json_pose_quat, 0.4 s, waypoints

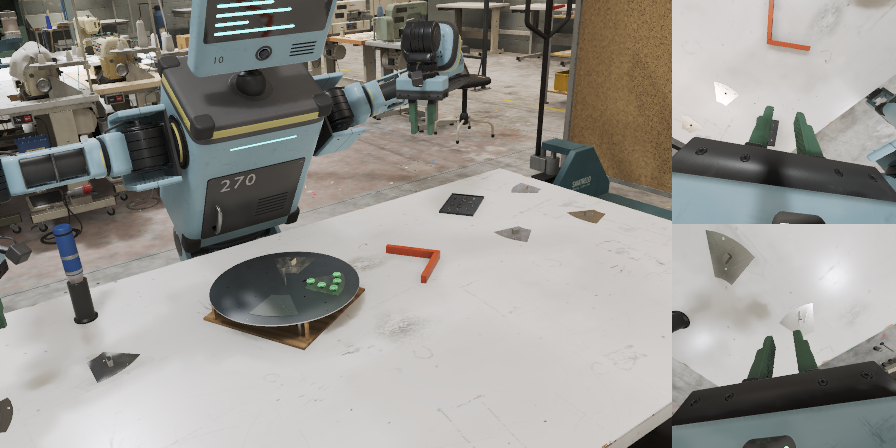R 429 -618 152, 0 1 -100, 90 -44 -1, 26. L 351 331 286, 1 1 -100, -87 -50 -1, 30. Base. Camera 1423 -567 645, -79 47 -39, 53 84 -6
{"right": {"position": [0.429, -0.618, 0.152], "rotation": [0.004, -0.849, -0.528, 0.000], "gripper": 0.026}, "left": {"position": [0.351, 0.331, 0.286], "rotation": [0.005, -0.865, 0.502, -0.001], "gripper": 0.030}, "base": [0.000, 0.000, 0.000]}

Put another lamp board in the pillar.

{"right": {"position": [0.441, -0.660, 0.095], "rotation": [-0.001, -0.865, -0.502, -0.001]}, "left": {"rotation": [0.004, -0.864, 0.503, -0.001]}}
